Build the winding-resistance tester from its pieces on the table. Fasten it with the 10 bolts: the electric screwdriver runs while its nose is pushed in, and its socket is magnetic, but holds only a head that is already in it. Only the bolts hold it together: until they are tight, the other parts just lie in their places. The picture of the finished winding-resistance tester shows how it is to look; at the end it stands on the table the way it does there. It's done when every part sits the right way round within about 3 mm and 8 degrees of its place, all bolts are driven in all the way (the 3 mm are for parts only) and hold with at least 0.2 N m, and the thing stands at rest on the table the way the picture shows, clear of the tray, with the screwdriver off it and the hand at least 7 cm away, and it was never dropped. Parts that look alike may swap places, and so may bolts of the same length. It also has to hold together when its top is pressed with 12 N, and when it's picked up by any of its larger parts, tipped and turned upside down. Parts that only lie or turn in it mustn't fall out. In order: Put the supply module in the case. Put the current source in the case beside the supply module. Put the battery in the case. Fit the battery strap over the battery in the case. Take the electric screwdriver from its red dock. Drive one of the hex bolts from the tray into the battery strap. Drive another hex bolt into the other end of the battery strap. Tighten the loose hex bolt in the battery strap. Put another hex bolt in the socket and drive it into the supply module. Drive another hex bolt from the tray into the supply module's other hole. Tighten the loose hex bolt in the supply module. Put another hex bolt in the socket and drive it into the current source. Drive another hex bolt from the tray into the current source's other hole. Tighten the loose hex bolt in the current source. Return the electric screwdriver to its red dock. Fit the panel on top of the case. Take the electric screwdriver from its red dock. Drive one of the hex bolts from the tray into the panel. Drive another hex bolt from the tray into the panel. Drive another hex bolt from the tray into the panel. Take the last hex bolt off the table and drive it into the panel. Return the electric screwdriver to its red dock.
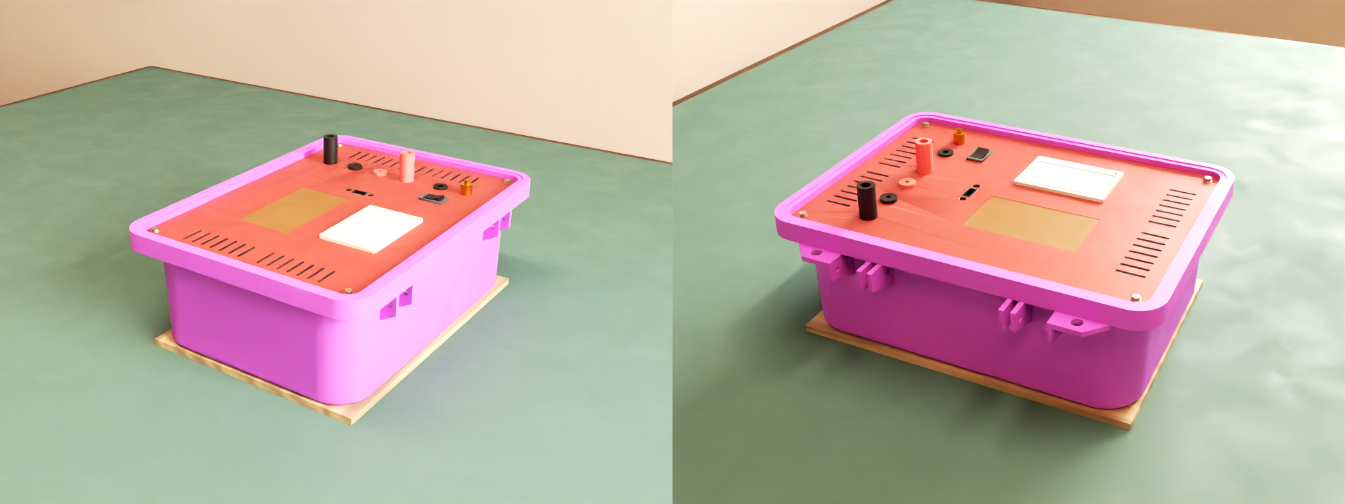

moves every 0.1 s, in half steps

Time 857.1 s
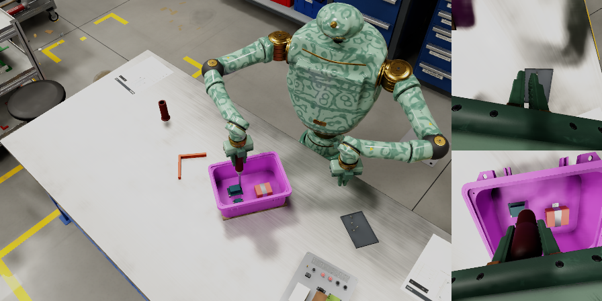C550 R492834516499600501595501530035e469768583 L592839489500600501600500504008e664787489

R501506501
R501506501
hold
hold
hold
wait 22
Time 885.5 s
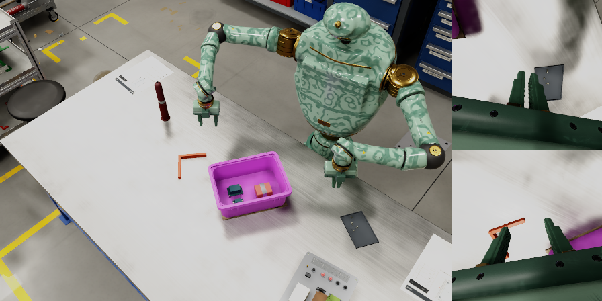C550 R460839578499600501599501489057e476766646 L584839487500600501599500489008e656787476

B498536431
B498538426
B498540423
B498541422
B499541422
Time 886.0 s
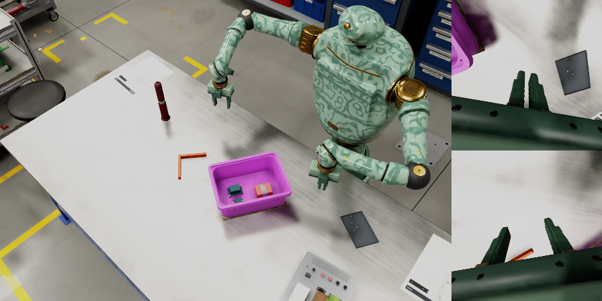C550 R476839608500600501593501462057e510766669 L570839485500600501592500462008e636787456

B499539424
B498537427
B498535433
B498531441
B498526449
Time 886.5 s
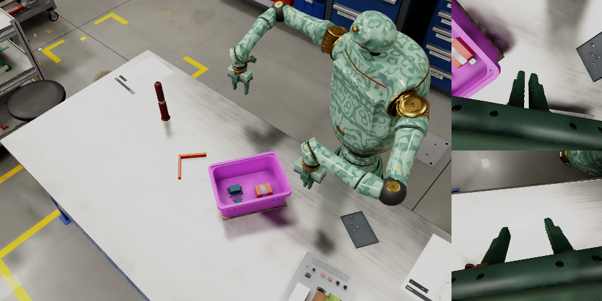C550 R498839630500600501580501440057e547766680 L557839487501600501579500439008e613786442

B499521459
B499516470
B499510481
hold
hold
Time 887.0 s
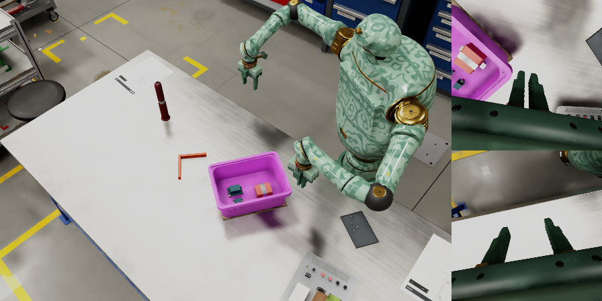C550 R507839637500600501573501432057e561766682 L552839489501600501573500432008e603786438

hold
hold
hold
hold
hold
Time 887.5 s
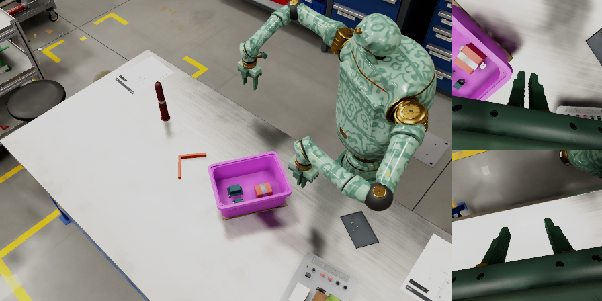C550 R507839637500600501573501432057e561766682 L552839489501600501573500432008e603787438

hold
hold
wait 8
R500496500 L500496500
Re503514503 Le496506496
Re504526507
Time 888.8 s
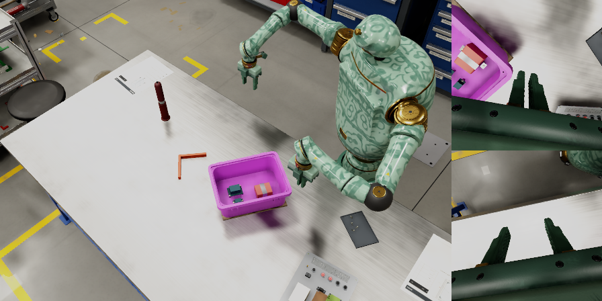C550 R507839637500600501573501432057e561766682 L552839489501600501573500432008e603787438

Re504532507
Re504532507 Le490510490
R503498500e503532506 Le489512491
Re501532504
R500500500e500530503 L501500501
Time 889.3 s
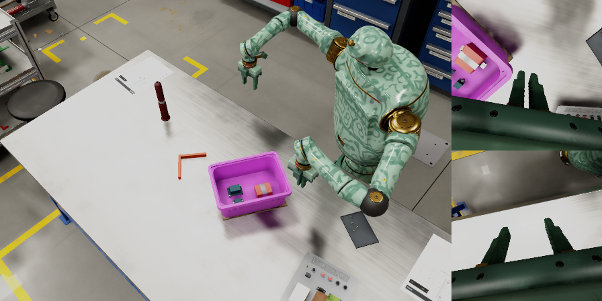C550 R507839637500600501573501432057e562775684 L552839489500600501573500432008e600791436

Re499524501
L503502500
hold
L500500500
hold
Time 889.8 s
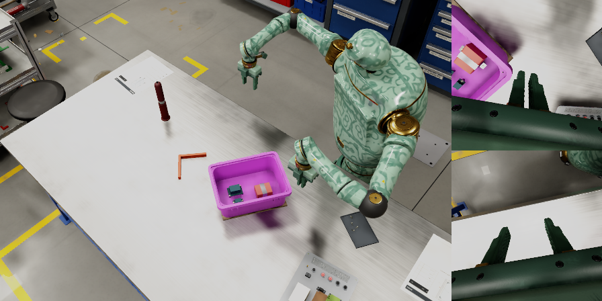C550 R507839637500600501573501432057e562778684 L552839489501600501573500432008e599792435

hold
hold
hold
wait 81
L502500493
L499500482500500500507
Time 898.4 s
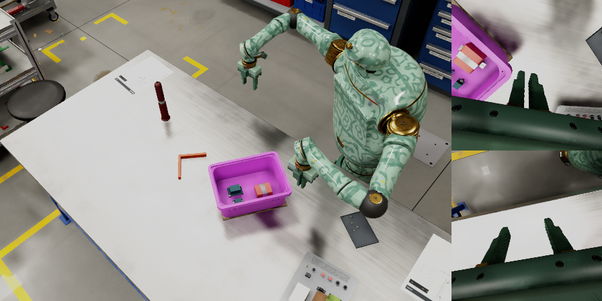C550 R507839637500600501573501432057e562778684 L552839488501600501573500432011e600792435

L498500463
L495502443500500500511
L496502424
L497500411500500500511
L499500404
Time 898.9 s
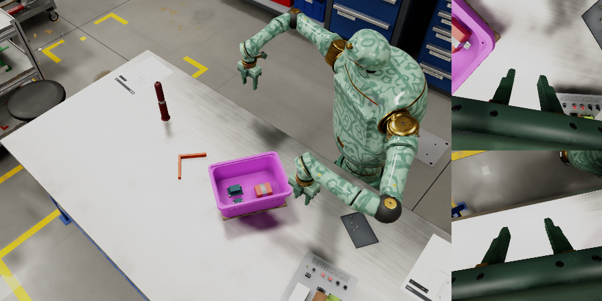C550 R507839637500600501573501432057e562778684 L551840469501600501573500432037e609792430

L500502400499500501511
L499502395496498501500
L495498394494496503512
L493498395493494504500
L493500401491492506510
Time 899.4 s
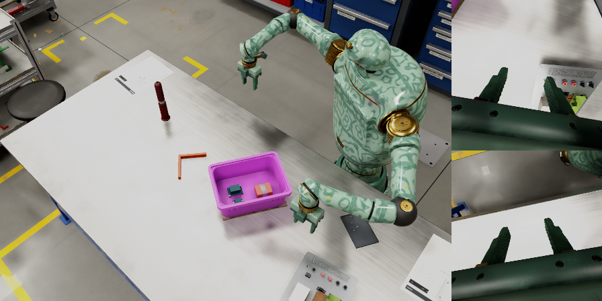C550 R507839637500600501573501432057e562778684 L550840441499600497575499434070e620791427

L492500402490492507500
L490500401489492508507
L492502399489492508500
L492508399489492508500
L492516402490490510500
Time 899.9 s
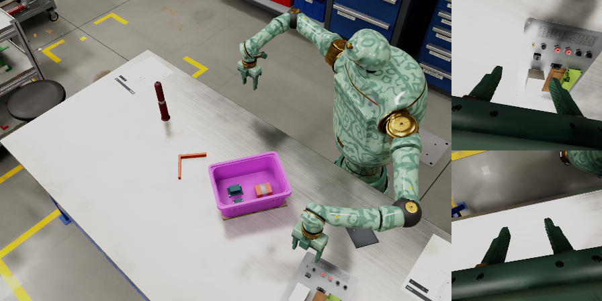C550 R507839637500600501573501432057e562778684 L548841414493599489580499440077e623792426

L492524408490490510500
L493530424489494508500
L492536443491496506504
L492534463494496506500
L493526482496498504497
